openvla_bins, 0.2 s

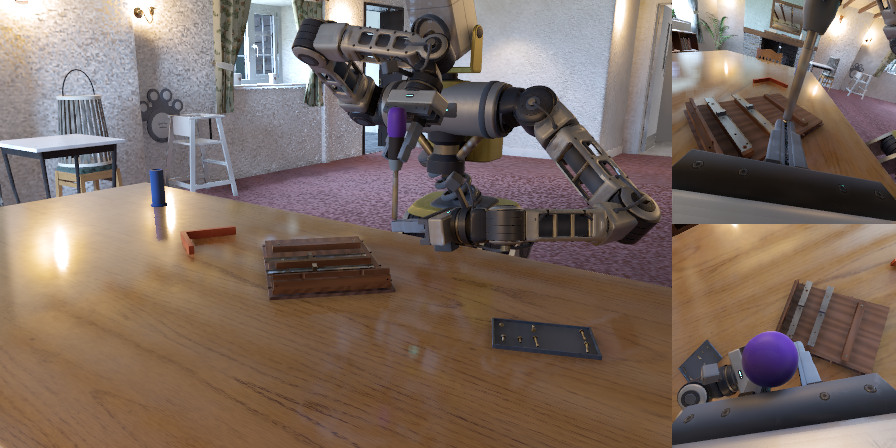R 112 -131 1065, -38 92 -11, -66 -19 73, 29. L 121 3 1092, -78 0 62, 61 -21 77, 2. Base. Camera 1151, 0 -97 -26

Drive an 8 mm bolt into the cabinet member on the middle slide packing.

128 128 128 128 128 128 0 128 126 128 128 128 128 0 128 128 128
